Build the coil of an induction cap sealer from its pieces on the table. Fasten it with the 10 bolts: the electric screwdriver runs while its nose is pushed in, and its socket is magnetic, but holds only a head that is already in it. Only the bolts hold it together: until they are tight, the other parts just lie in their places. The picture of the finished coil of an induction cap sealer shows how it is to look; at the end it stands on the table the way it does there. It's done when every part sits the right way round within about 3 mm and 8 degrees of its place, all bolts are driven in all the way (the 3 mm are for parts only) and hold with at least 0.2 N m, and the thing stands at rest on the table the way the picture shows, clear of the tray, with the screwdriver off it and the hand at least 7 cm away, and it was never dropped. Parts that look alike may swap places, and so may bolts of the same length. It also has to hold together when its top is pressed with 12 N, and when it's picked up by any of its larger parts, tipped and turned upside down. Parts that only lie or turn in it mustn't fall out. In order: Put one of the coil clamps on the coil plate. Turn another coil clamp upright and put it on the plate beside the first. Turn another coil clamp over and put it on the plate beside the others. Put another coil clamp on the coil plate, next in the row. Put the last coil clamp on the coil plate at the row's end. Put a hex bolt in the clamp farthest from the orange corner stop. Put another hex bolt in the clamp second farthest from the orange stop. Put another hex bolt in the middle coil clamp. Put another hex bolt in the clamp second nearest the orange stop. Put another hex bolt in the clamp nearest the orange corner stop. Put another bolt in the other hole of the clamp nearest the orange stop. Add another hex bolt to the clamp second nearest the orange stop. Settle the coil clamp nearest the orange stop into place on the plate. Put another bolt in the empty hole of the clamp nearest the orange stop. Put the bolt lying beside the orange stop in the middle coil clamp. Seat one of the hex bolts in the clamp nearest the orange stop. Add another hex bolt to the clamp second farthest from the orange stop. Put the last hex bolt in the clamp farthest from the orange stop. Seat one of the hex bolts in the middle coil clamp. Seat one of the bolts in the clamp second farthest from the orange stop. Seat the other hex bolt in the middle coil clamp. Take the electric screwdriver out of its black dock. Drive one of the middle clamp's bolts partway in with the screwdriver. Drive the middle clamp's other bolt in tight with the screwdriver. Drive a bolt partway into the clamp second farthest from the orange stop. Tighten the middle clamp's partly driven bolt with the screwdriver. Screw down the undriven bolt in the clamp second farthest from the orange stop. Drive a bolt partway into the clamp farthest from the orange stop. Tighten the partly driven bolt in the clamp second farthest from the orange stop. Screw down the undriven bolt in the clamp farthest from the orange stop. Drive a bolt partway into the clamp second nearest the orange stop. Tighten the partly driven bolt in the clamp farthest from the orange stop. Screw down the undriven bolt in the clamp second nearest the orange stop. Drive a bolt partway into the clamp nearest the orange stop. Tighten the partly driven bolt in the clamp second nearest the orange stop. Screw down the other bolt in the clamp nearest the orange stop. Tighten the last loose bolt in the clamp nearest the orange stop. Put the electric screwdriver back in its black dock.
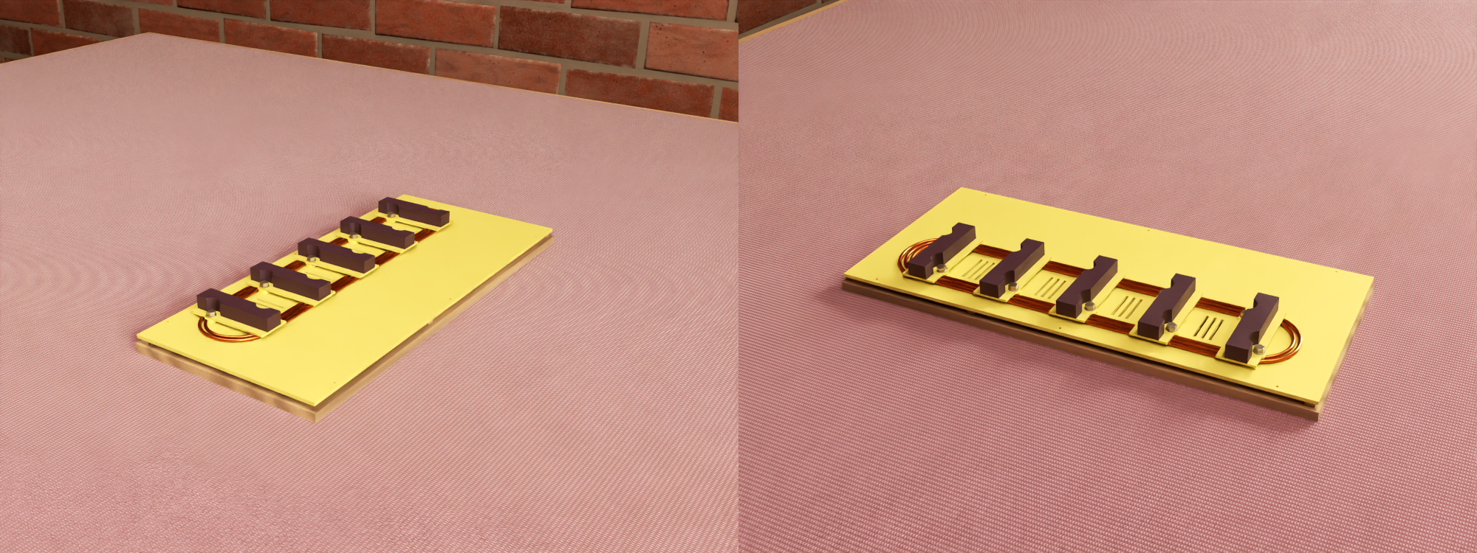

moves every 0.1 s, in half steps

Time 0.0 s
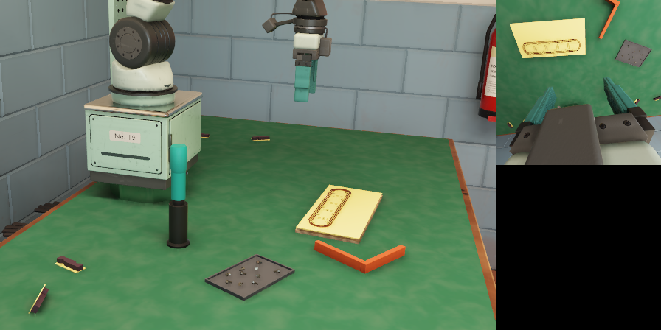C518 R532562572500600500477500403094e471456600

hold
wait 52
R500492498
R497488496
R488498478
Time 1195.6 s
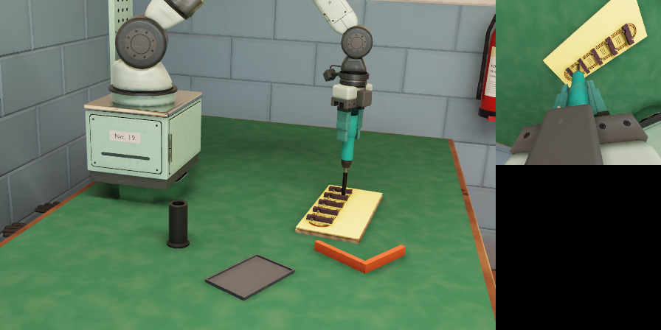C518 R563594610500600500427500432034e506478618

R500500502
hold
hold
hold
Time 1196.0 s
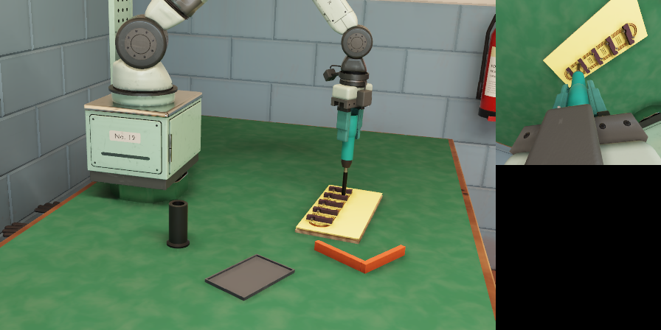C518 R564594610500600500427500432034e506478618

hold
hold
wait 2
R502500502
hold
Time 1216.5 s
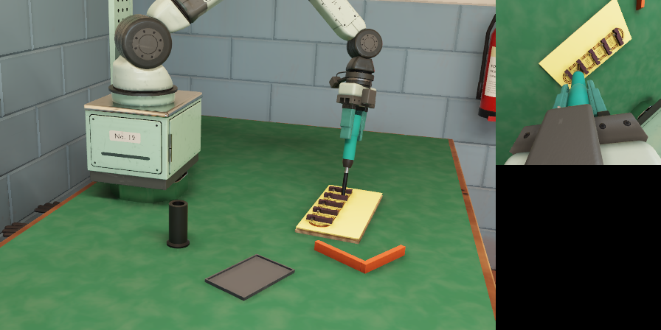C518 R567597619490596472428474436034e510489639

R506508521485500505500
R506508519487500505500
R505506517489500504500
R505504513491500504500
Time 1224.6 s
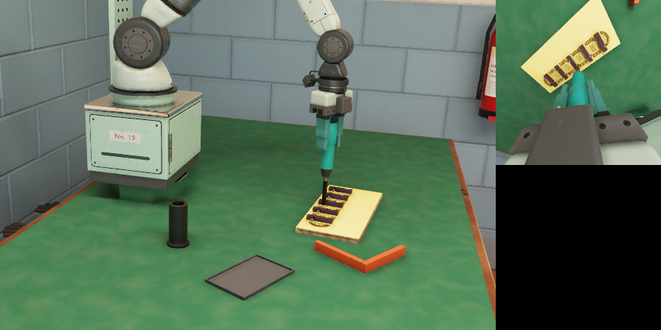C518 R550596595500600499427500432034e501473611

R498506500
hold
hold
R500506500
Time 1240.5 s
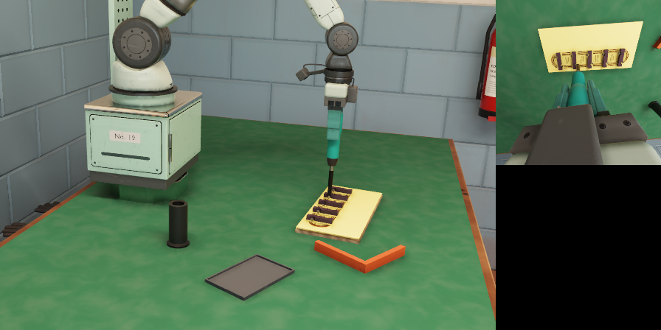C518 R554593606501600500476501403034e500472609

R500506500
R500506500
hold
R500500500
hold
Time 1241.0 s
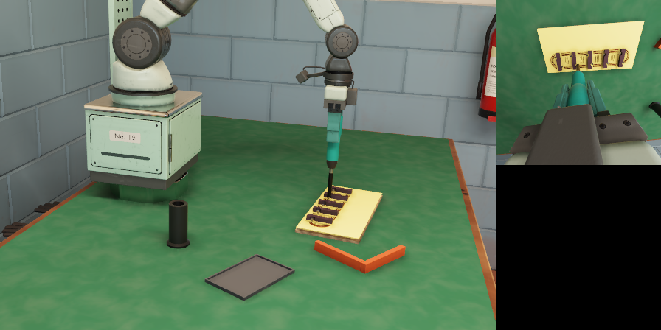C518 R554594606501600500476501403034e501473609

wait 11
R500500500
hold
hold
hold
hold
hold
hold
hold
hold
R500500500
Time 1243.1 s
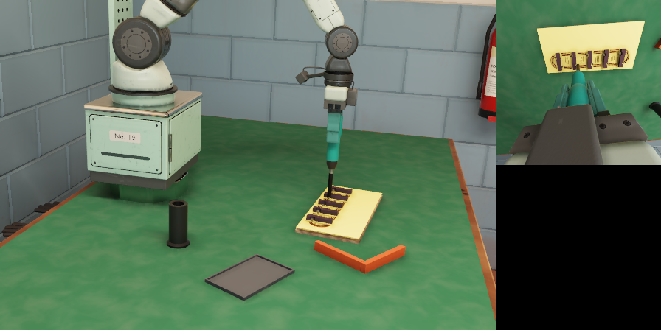C518 R554594606501600500476501403034e501473609

hold
hold
hold
hold
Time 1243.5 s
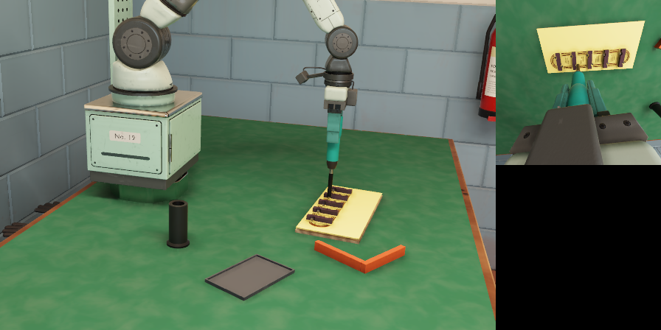C518 R554594606501600500476501403034e501473609

hold
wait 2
R500500498
hold
hold
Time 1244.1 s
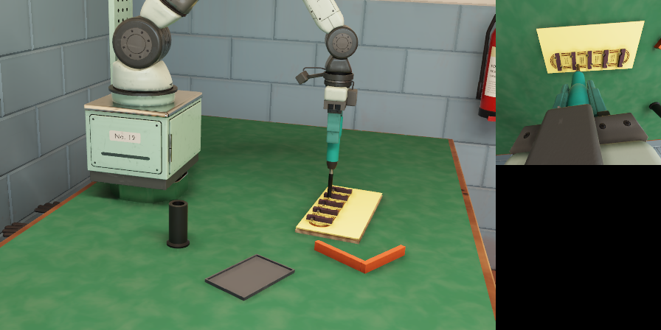C518 R554594606501600500476501403034e501473609

hold
hold
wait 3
R500500498
hold
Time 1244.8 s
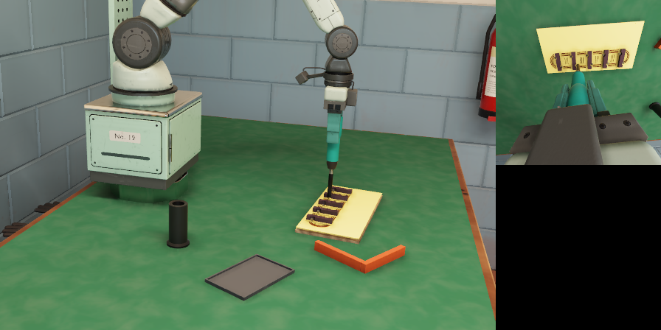C518 R554594606501600501476501403034e501473609

hold
hold
hold
hold
hold
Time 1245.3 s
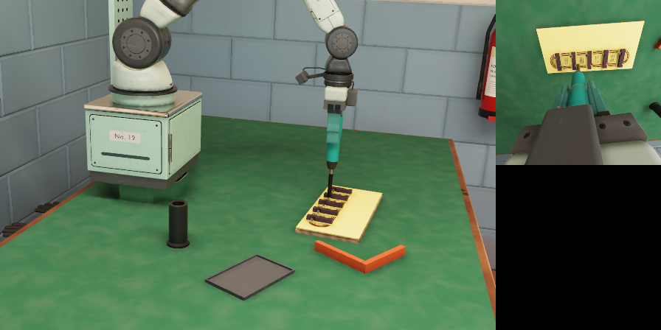C518 R554594606501600501476501403034e501473609

hold
hold
R500500498
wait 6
R500498500
R500496500
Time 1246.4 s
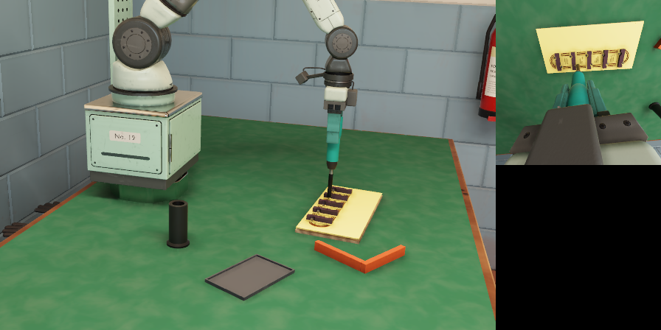C518 R554594605501600501476501403034e501473609

R500494500
R500492500
hold
R500494500
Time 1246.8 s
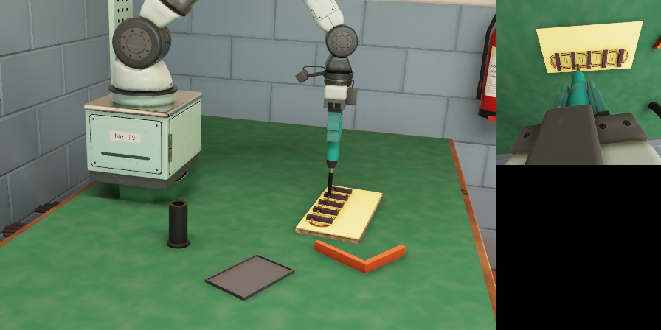C518 R554594605501600500476501403034e501473609

hold
R502494500
hold
R500494500
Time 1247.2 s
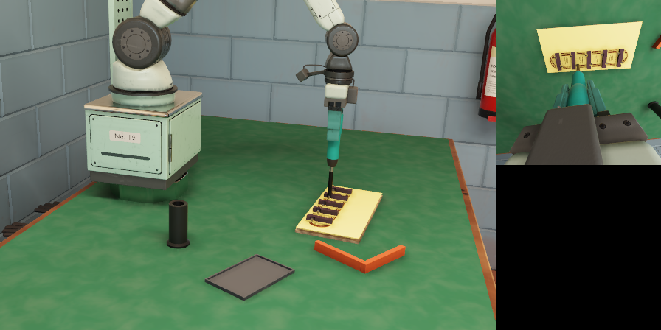C518 R554593605501600500476501403034e500473609

hold
hold
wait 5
R506498501
R513498502
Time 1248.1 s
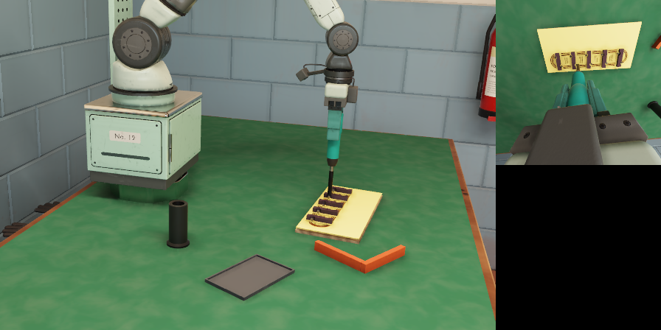C518 R554592605501600500476501403034e500473609

R514498501
R512498500
R506498501
hold
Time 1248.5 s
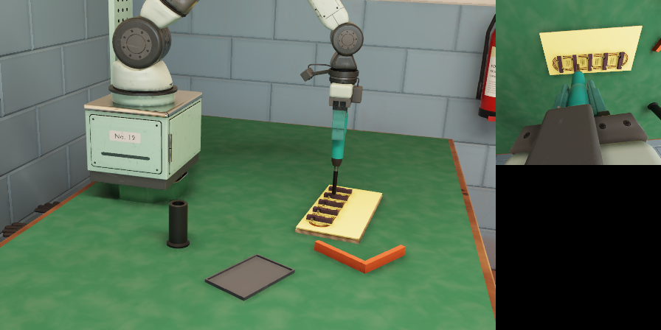C518 R557592606501600500476501403034e501474609

hold
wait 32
R496498503
R491498504
R487498506
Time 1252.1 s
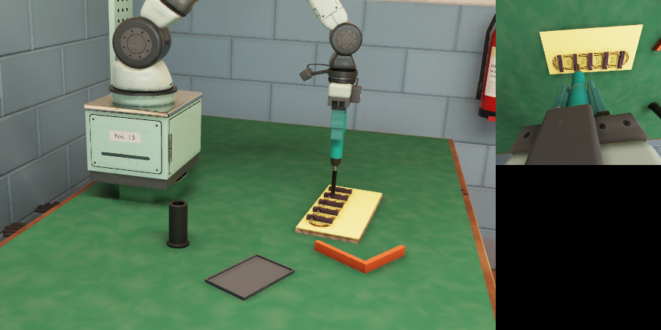C518 R556592606501600500476501403034e501473609

R489498506
R493498503
hold
hold
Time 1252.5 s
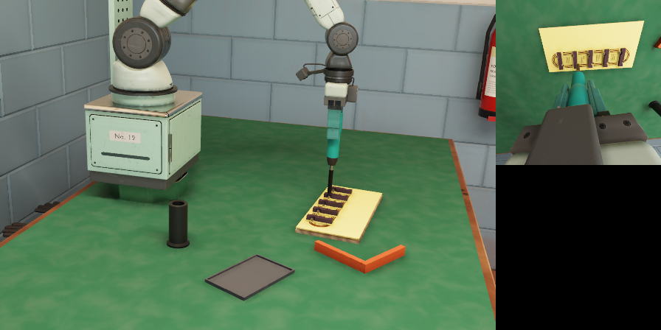C518 R554592607501600500476501403034e500472610

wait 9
R502500502498500502500
R502502502
R502504502
R500504500
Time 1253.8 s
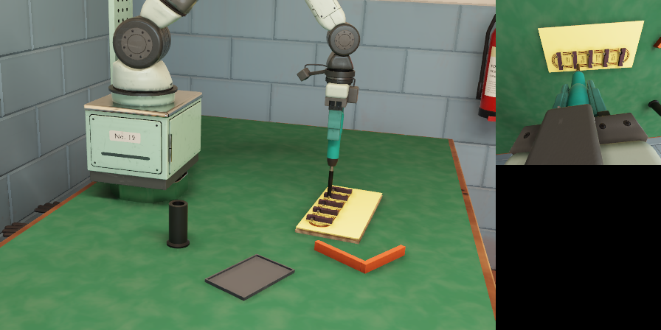C518 R555593607500600500476500403034e501473610

R500502500
R500502500
hold
hold
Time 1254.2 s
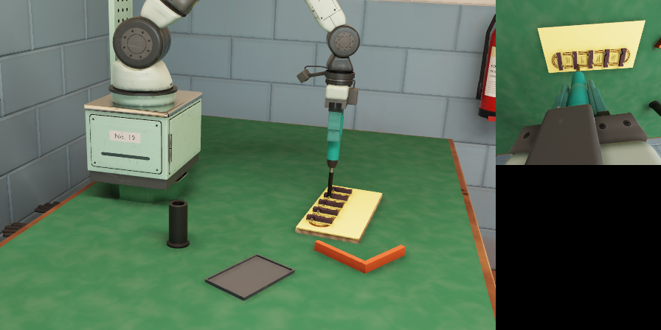C518 R555594607500600500476500403034e501473610

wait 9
R502498502500500502500
hold
hold
hold
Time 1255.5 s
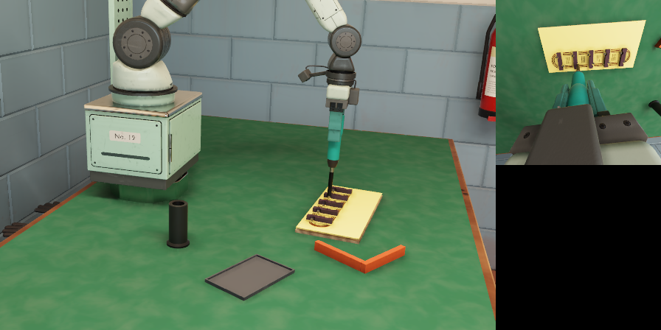C518 R555594607499600500476500403034e502474610

R500498500498500500500
hold
hold
hold
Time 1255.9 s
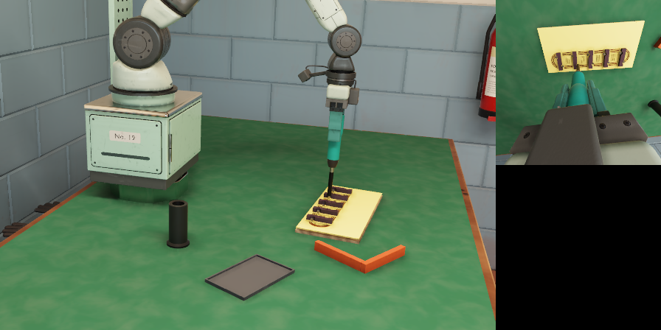C518 R555594607499600499476499403034e502474611

hold
hold
hold
hold
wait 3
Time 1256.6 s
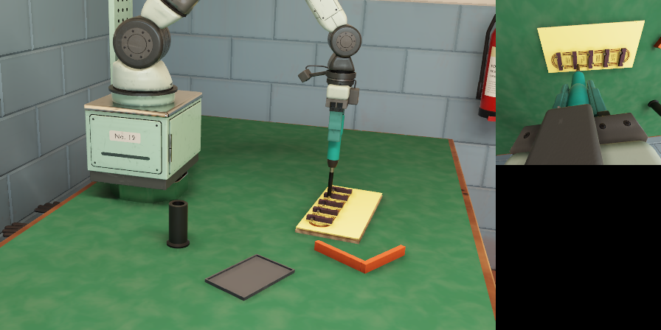C518 R555594607499600499476499403034e502474611

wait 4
R500500500
hold
R500502500
hold
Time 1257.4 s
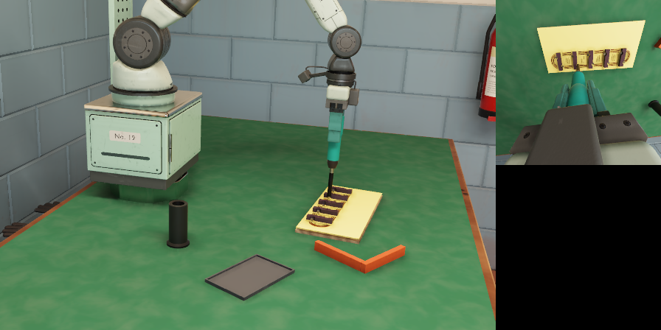C518 R555595607499600499476499403034e502474611

R500500500
hold
R500500500
hold
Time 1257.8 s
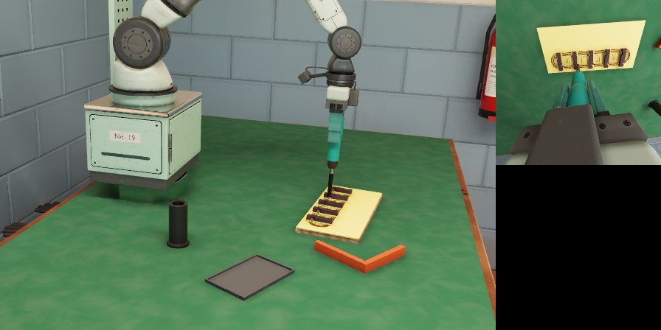C518 R555595607499600499476499403034e502474611

R500500500
hold
hold
hold
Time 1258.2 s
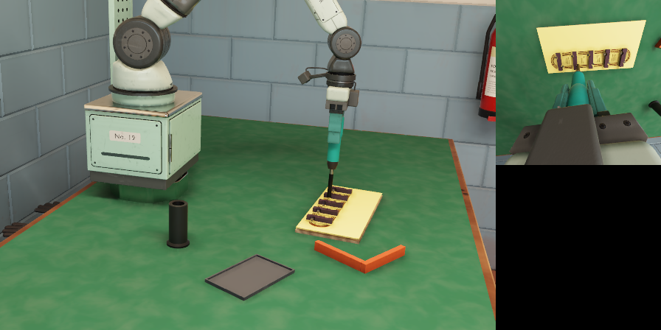C518 R555595607499600499476499403034e503474611

hold
hold
hold
R500500500
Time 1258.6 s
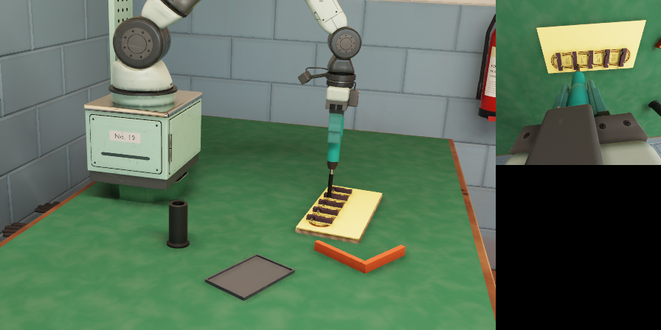C518 R555595607499600499476499403034e503474611

R500504500
R500510500
hold
hold
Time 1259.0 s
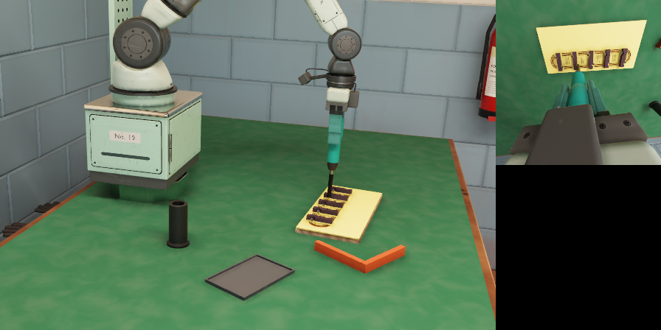C518 R555596607498600499476499403034e503475611

R500506500
R500508500
hold
hold
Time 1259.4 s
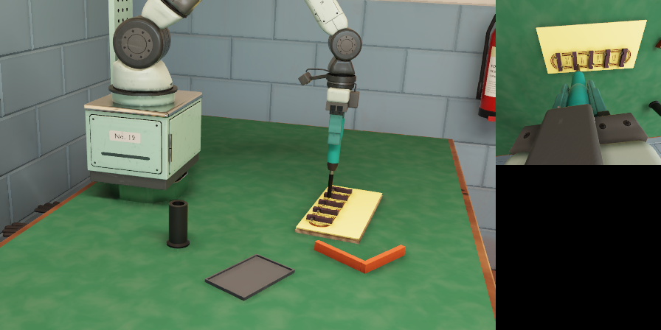C518 R555596607498600499477499403034e503475611

hold
R498508500
hold
hold
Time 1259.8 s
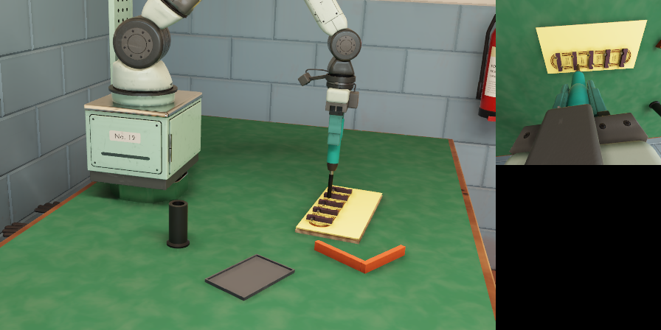C518 R555596607498600499477499403034e503475611

R500508500
hold
hold
hold
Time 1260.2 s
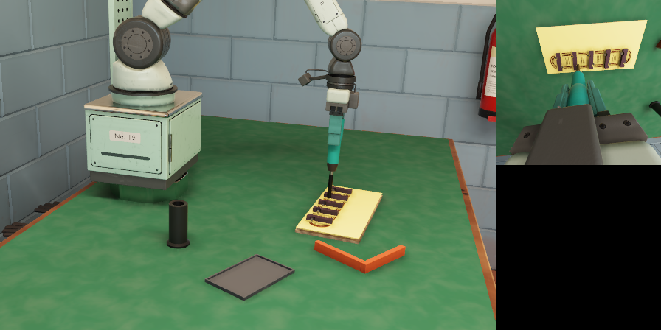C518 R555596607498600499477499403034e503475611

hold
R500508500
hold
hold
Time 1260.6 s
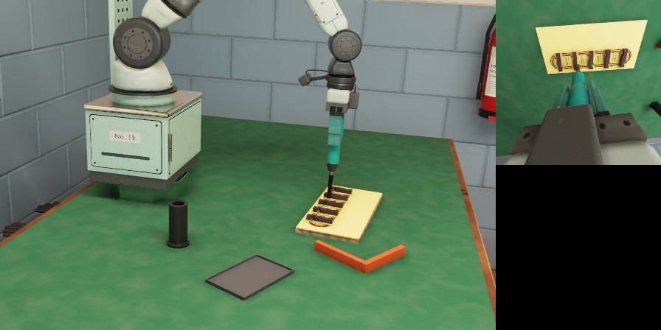C518 R555596607498600499477499403034e503475611

R500508500
hold
hold
R498508500
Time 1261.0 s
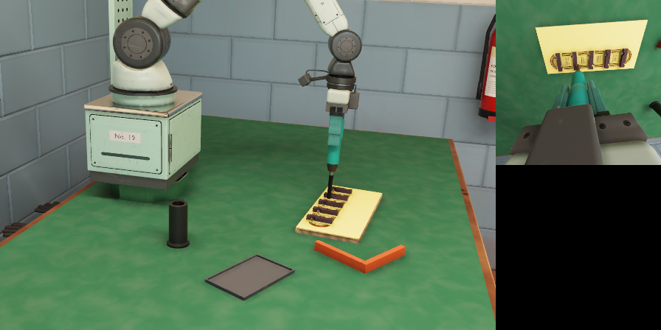C518 R555597607498600499477499403034e504475611

hold
hold
R500508500
hold
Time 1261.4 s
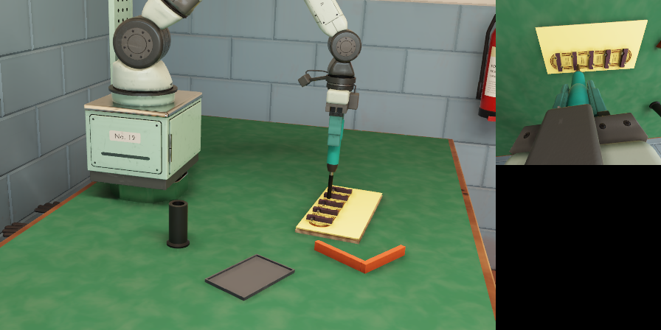C518 R555597607498600499477499403034e504475611

hold
hold
hold
hold
R500510500
hold
R500508500
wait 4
R500504500
R500498500
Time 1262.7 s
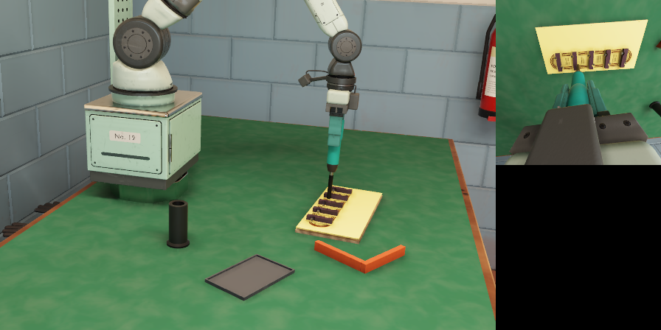C518 R555597607498600499477499403034e504475611

R498498500
hold
R500504500
hold
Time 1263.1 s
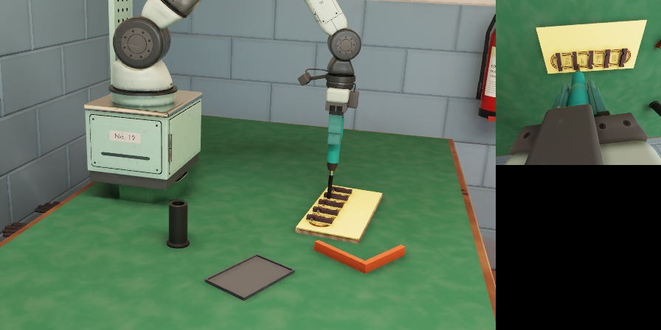C518 R555596607498600499477499403034e503475611

hold
hold
hold
hold
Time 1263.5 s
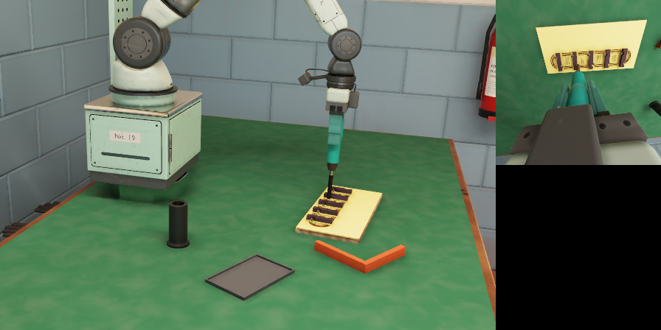C518 R555596607498600499477499403034e503475611

hold
hold
hold
hold
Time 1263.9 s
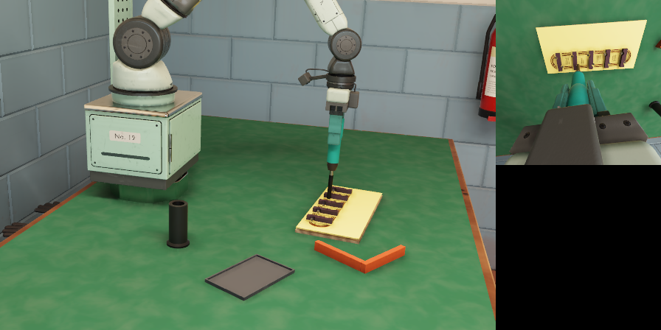C518 R555596607498600499477499403034e503475611

hold
hold
hold
hold
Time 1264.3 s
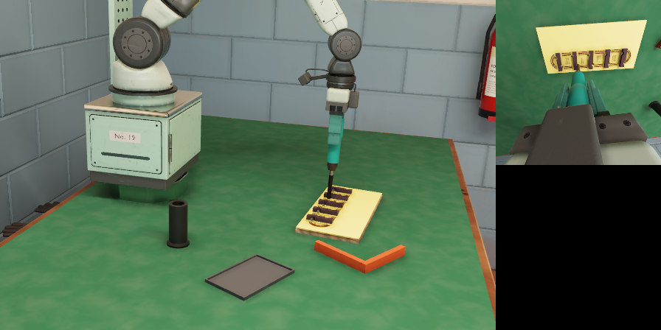C518 R555596607498600499477499403034e503475611

hold
hold
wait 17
R498504498502500498500
R495502497503500495500
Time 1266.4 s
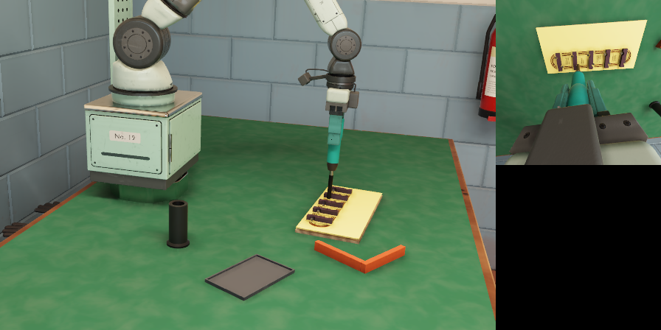C518 R555596607499600499476499403034e503475610

R493502493505500495500
R494504491507500495500
R495504487509500496500
R495504485511500496500
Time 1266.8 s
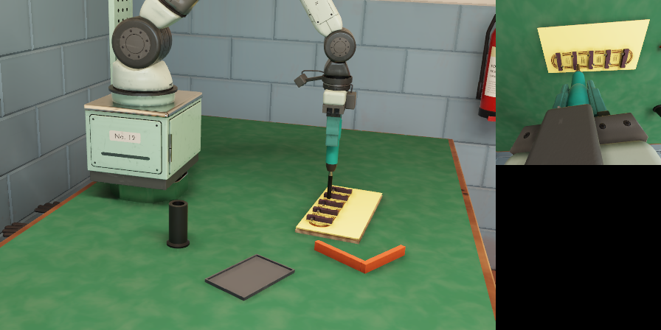C518 R554596606502600504477504403034e501474605

R493506483513500494500
R492506481515500493500
R492508479515502495500
R492508479515502493500
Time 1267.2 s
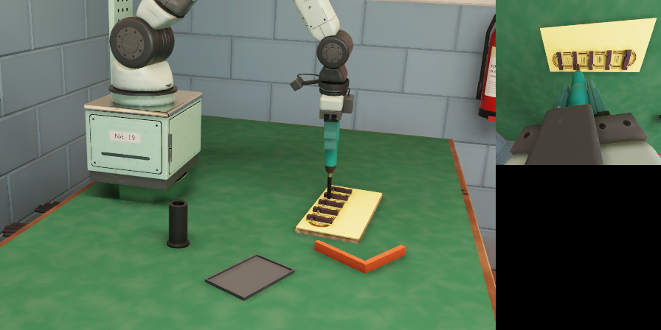C518 R552597601506598517477518404034e499474593

R490508479515500493500
R490506479515500493500
R490508479515500493500
R492510479515500495500
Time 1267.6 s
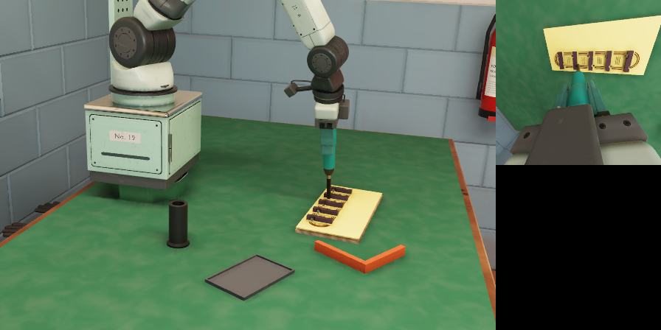C518 R550597597512595529478531407034e494476580

R492510481515500495500
R493508483511500496500
R493506485509500496500
R495504487509500496500
